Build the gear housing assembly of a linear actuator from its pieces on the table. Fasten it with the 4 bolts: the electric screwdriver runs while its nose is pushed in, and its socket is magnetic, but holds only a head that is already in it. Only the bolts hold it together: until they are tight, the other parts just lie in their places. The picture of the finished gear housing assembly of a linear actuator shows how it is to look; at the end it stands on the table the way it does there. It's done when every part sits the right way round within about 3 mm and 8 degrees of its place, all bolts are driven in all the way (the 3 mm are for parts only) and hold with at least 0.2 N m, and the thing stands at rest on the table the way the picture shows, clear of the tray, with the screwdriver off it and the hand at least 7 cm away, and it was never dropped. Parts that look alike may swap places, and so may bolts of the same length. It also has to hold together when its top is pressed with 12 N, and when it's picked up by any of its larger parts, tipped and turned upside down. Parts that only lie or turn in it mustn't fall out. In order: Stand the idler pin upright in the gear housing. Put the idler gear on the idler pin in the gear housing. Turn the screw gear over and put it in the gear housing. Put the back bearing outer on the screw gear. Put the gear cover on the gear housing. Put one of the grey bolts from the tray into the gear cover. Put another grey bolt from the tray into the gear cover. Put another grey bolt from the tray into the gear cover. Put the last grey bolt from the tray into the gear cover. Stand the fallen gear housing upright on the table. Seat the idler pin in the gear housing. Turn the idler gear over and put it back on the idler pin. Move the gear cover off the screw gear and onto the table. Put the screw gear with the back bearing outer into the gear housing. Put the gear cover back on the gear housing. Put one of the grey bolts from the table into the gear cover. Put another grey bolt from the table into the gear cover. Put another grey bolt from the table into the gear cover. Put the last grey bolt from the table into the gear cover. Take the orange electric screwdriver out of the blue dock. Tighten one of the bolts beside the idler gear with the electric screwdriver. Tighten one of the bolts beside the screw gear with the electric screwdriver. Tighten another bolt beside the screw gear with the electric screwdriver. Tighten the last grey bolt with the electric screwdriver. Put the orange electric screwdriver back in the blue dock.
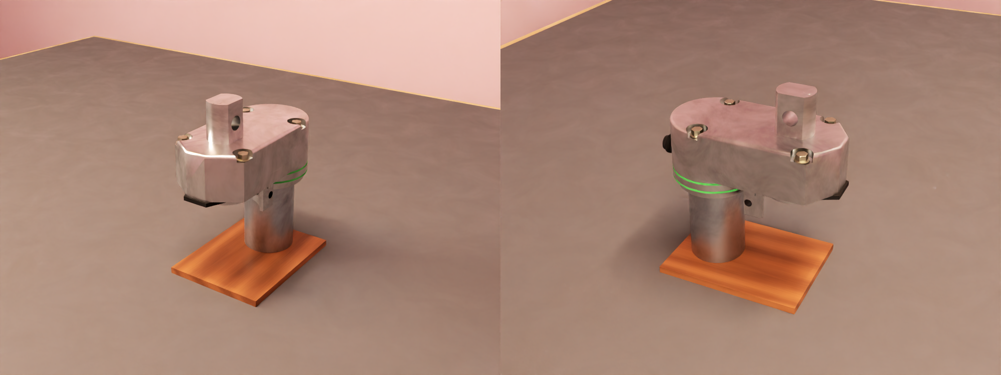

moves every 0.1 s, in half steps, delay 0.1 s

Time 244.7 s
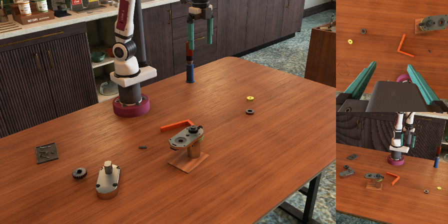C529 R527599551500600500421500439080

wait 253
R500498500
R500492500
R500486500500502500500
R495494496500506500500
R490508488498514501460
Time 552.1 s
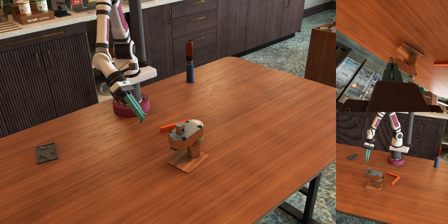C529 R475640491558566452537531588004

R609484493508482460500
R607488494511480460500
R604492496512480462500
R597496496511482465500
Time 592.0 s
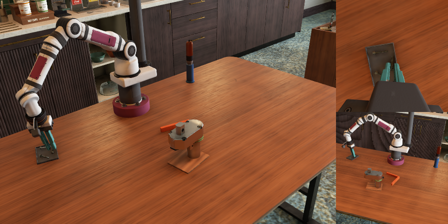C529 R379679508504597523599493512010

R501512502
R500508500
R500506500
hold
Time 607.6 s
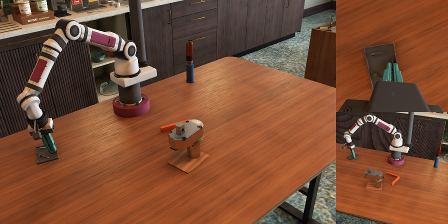C529 R379681508504597522599493512004

R500484500
R504474500500498500500
R508470497499498498500
R517474497498494497500
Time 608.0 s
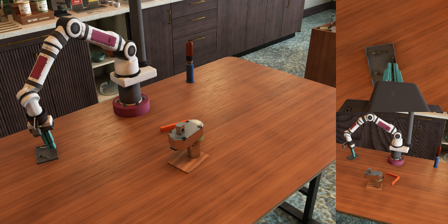C529 R380678508503597522599494513004

R526482496496490493500
R542484495491482489500
R563482491487474482500
R581478489483468477500
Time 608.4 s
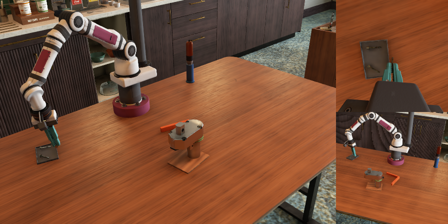C529 R387673507507598517597489523004

R591476488483466473500
R596476487482464471500
R596476487482462471500
R599476488484462470500
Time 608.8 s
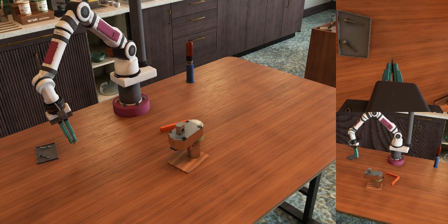C529 R405669505520598508585478549004

R598474491484462470500
R598472491484462470500
R598472491483464468500
R598472491484464467500
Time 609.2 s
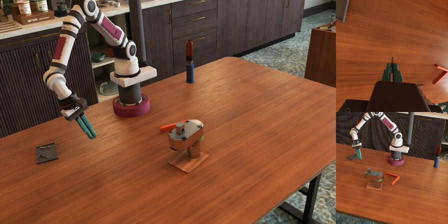C529 R422664503535594505566472570004

R601474491484464467500
R601474491485464469500
R600474494486464466500
R598470495486464466500
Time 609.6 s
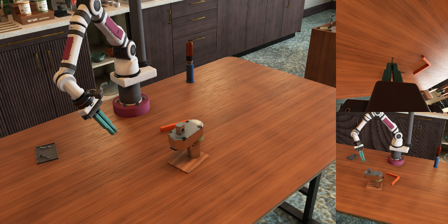C529 R445658500554584507536470588004

R599466497486466466500
R599468497488466465500
R599470497489466464500
R599470497489466464500
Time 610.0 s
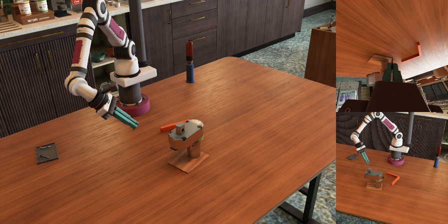C529 R466652499569571515506474596004

R599468497489468464500
R597468496491470463500
R597468496491470463500
R594468495494470464500
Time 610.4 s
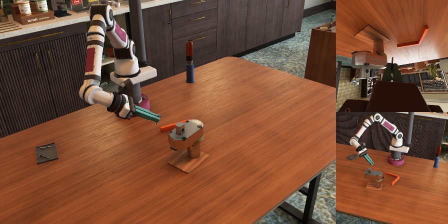C529 R486646498579554528478483596004

R591468498495474465500
R579472498497478469500
R563478498497482473500
R546486497497488480500
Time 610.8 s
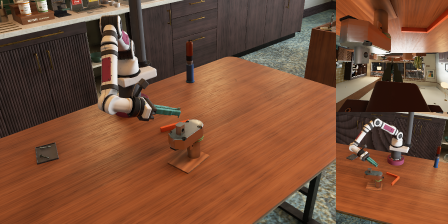C529 R503640498583537542457493590004

R529494498499494487500
R517504497500496493500
R508514497
R503520501
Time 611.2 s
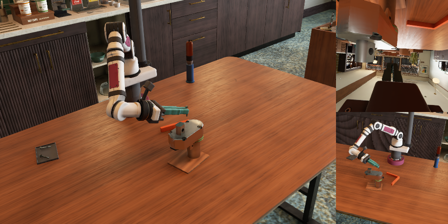C529 R509639497583531546452498588004

R500520500
R499516498
R499508498
hold
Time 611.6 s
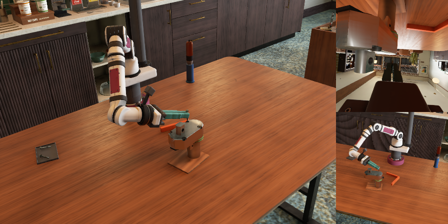C529 R509643497583531546452498588004

hold
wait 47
R498502501
R497502499
R497504499
